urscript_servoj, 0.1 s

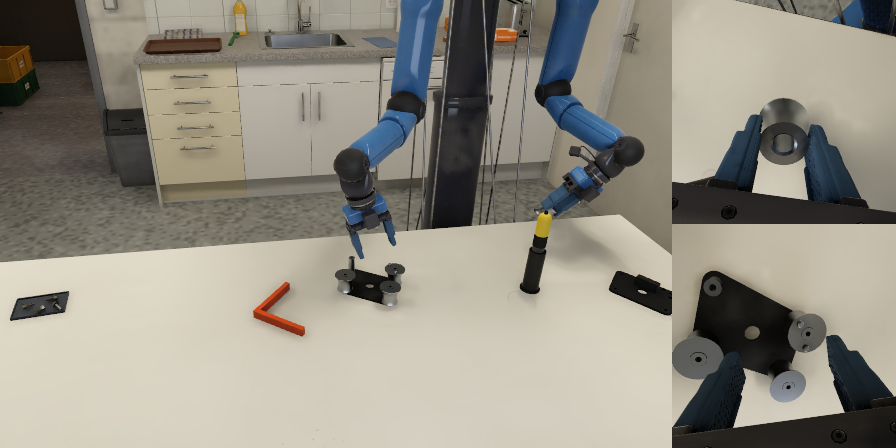R joints 37 5 85 13 -100 -43, 387 -385 114, -1 28 -96, -11 95 28, 72. L joints 8 -13 99 37 -104 6, 295 114 130, -22 -61 -76, -25 79 -56, 39. Torso joints 819. Base. Camera 1472 -666 802, -86 15 -49, 16 99 1
servoj([0.6487, 0.0888, 1.4810, 0.2255, -1.7491, -0.7419]) # right
rq_move(59) # right
servoj([0.1314, -0.2337, 1.7249, 0.6395, -1.8082, 0.1047]) # left
rq_move(150) # left
set_torso([0.819])
set_base([0.000, 0.000, 0.0000])

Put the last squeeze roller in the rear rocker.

servoj([0.6426, 0.0730, 1.4759, 0.3535, -1.8286, -0.7046]) # right
servoj([0.1594, -0.2035, 1.6457, 0.7689, -1.8188, 0.0245]) # left
rq_move(253) # left
